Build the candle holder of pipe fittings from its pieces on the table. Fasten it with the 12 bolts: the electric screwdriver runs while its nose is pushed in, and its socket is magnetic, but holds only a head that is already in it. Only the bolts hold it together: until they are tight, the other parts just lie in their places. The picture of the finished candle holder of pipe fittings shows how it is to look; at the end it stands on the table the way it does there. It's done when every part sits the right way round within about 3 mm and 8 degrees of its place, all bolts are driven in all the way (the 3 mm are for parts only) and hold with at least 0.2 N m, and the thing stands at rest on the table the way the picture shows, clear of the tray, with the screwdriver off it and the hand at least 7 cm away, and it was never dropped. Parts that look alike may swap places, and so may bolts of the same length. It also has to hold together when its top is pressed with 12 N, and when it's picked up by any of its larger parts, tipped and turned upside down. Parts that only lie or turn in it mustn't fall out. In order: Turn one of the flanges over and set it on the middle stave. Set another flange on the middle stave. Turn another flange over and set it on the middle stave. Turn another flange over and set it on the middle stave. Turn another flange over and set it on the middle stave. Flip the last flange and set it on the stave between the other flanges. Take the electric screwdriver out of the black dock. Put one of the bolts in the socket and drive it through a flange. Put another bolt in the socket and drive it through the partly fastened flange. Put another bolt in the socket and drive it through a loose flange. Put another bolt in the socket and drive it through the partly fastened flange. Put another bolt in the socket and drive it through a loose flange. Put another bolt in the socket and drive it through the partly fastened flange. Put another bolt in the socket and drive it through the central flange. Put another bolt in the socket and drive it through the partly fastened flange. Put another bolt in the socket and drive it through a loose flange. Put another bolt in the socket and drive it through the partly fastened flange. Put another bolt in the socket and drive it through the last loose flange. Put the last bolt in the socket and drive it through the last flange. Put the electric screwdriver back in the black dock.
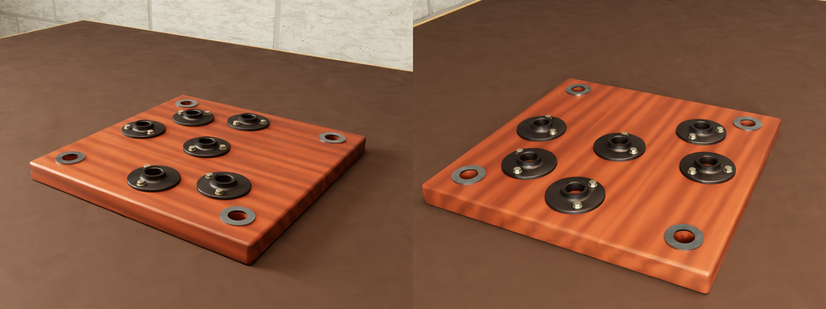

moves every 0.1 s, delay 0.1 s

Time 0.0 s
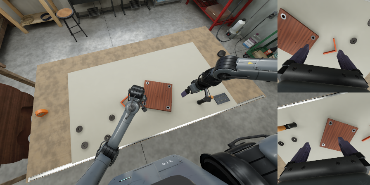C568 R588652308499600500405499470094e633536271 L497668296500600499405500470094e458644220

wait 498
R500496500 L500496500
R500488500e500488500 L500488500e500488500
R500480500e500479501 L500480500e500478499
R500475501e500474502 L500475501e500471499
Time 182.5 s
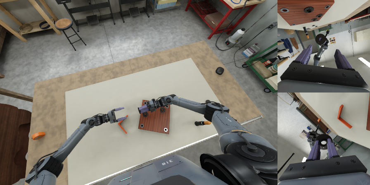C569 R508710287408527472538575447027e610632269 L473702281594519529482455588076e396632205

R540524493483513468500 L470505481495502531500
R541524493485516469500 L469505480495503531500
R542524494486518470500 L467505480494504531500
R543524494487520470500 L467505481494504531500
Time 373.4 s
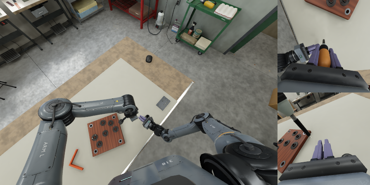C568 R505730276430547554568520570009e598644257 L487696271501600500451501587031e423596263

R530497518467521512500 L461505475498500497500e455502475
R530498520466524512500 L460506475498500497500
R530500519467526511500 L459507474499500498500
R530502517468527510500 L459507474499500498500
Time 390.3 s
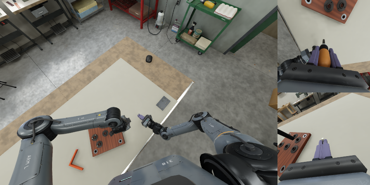C568 R499730278429543555566513574003e594644258 L481691263507598516450489586031e404605249

R493500496507496498500 L523499515502500499500
R498500499502499499500 L513499510
L506500506
hold
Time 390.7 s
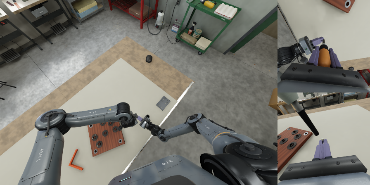C569 R496730276427539556561500579003e590646256 L491691270508598518450488586031e414606254

L500499500
hold
L500499500
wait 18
L500500500
L500503501
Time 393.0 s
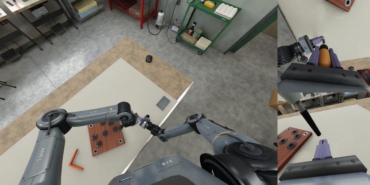C569 R495730277427539556561500579003e590646256 L492692270508598519450488585031e414607254

L500507502
L500508502
L500507502
L500505501
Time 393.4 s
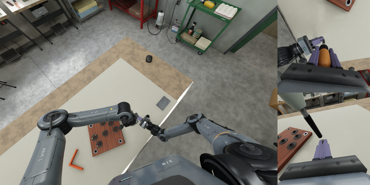C569 R495730277427539556561500579003e590646256 L492694271508598518449488585031e414608254

L500504500
L500503500
L501502500
L501501501501503501500
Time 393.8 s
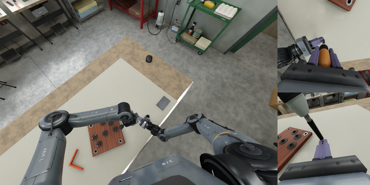C569 R495730277427539556561500579003e590646256 L492696271508598519449488585031e415609253

L501501501501506501500
L501500503500508502500
L502500504499511503500
L503500505498514504500e511491511
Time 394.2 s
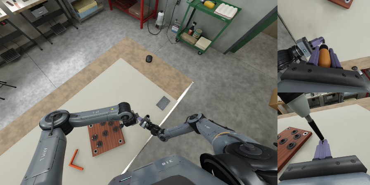C569 R495730277427539556561500579003e590646256 L492697272508598518457487589031e415608254

L503499506496517505500
R500498499 L504499508494520506500
Re497499502 L504500508494523505500
L504500507494525505500e520484514
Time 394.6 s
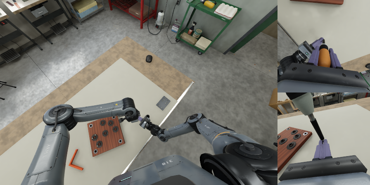C569 R495730277427539556561500579003e590646256 L494696274504599509482491598031e422604259

L503500507495527504500e522478516
L503500505497529502500
L501500501500530501500
L500500499501530500500
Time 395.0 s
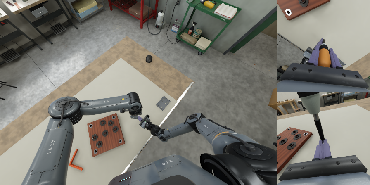C568 R496730277427539556561500579003e589646257 L495697277499600500524500597031e430597265

L499500500500530499500e503489504
L500500501500531500500e502492503
L500500501501531500500
L500500500501530500500
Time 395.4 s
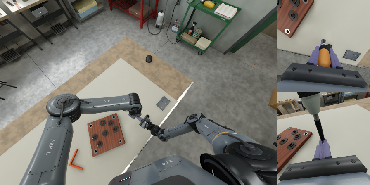C569 R495730277427539556561500579003e589646257 L495697277500600501565500576031e431593267

L500500500501530500500
L500500501501528500500
L500500500500524500500
L500500500500514500500
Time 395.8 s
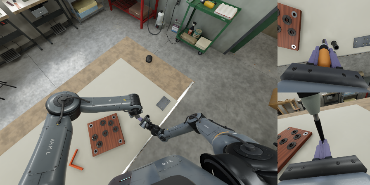C568 R496730277427539556561500579003e589646257 L495697277500600501592500540031e432590268

L500500500501505500500
hold
hold
L500500501
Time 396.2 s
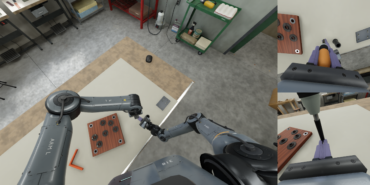C569 R495730277427539556561500579003e589646257 L495697277500600501596500527031e433589268

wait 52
R500500500500500500514
R500500500500500500507
hold
hold
hold
R500500500
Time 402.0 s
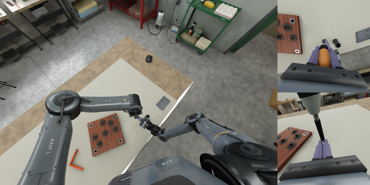C569 R495730277427539556561500579005e589646257 L495697277500600501596500527031e433589268

hold
R502500499 L500498500
R504500497 L499496500
R509501496498501501500 L495495498
